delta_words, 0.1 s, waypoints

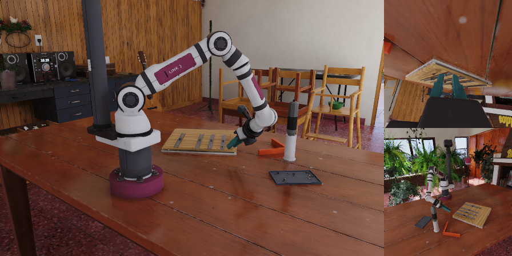R 153 401 1138, -35 63 69, -89 2 -46, 16. Camera 457, 0 28 96, 100 1 0

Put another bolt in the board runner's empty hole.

R right 47 down 1 near 53 tipnear 16 cw 19 tipright 5
